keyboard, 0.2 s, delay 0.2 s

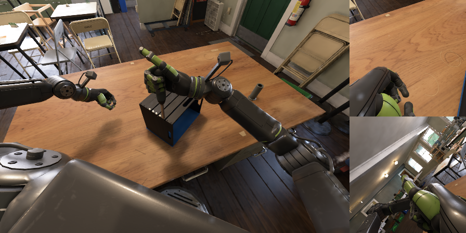R -88 210 251, -79 -10 -60, -58 -18 79, 0, tips 64 95 80, 22 34 63, 6 32 58, -11 29 54, -28 42 70. L -287 481 414, 50 85 -14, 17 -26 -95, 2, tips 17 -35 106, 18 -60 108, 6 -43 74, -10 -40 66, -21 -39 59. Base. Camera 608, 0 81 59, 100 0 0

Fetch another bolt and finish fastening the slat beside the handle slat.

R> f1 L> a35 f17 s26 k2 q7 j2 x1
